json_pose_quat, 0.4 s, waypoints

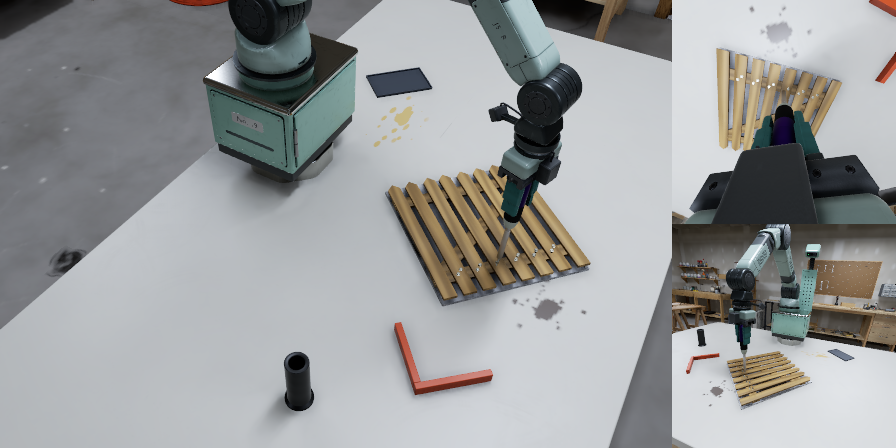R 531 -72 179, -1 1 -100, -29 -96 0, 29. Camera 681 -920 958, -36 59 -72, 85 52 0
{"arm": {"position": [0.531, -0.072, 0.179], "rotation": [0.003, -0.989, 0.148, 0.007], "gripper": 0.029}}

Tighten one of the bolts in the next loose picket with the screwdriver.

{"arm": {"position": [0.532, -0.075, 0.178], "rotation": [0.000, -0.989, 0.149, 0.003], "gripper": 0.000}}
